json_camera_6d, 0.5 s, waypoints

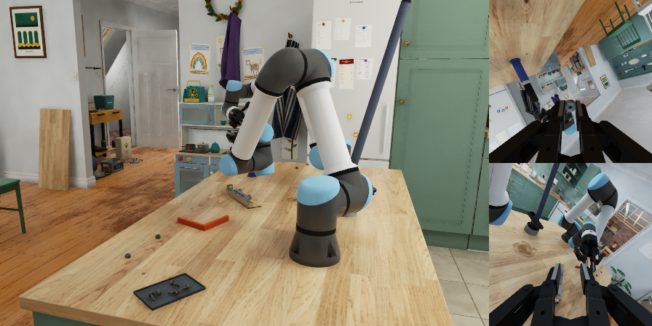R 2 -187 1903, 32 36 -88, -71 -52 -47, 30. L -44 -97 1736, -41 5 91, -85 -37 -36, 15. Camera 522, 1 -98 -21
{"right": {"position": [0.002, -0.187, 1.903], "rotation": [0.629, -0.772, -0.088, -0.708, -0.523, -0.474], "gripper": 0.030}, "left": {"position": [-0.044, -0.097, 1.736], "rotation": [-0.322, 0.926, -0.198, -0.854, -0.374, -0.362], "gripper": 0.015}}

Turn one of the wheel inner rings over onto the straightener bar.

{"right": {"position": [0.134, -0.144, 2.044], "rotation": [0.814, -0.377, -0.442, -0.579, -0.458, -0.675], "gripper": 0.030}, "left": {"position": [-0.051, -0.040, 1.746], "rotation": [-0.082, 0.800, -0.594, -0.942, -0.257, -0.216], "gripper": 0.000}}
